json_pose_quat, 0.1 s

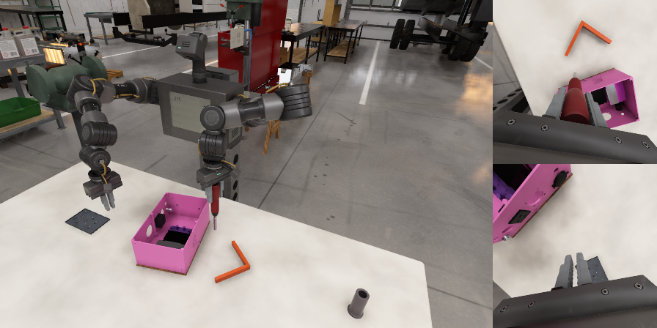R 584 -53 156, 0 1 -100, 98 -22 -1, 9. L 440 308 238, -1 -1 -100, 94 -35 -1, 35. Base. Camera 1080 709 838, -78 -35 -53, -43 90 4
{"right": {"position": [0.584, -0.053, 0.156], "rotation": [0.005, -0.781, -0.624, -0.001], "gripper": 0.009}, "left": {"position": [0.440, 0.308, 0.238], "rotation": [0.001, 0.821, 0.570, -0.006], "gripper": 0.035}, "base": [0.000, 0.000, 0.000]}

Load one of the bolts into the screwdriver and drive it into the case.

{"right": {"position": [0.577, -0.092, 0.132], "rotation": [0.005, -0.811, -0.585, -0.001]}, "left": {"position": [0.439, 0.308, 0.239], "gripper": 0.022}}
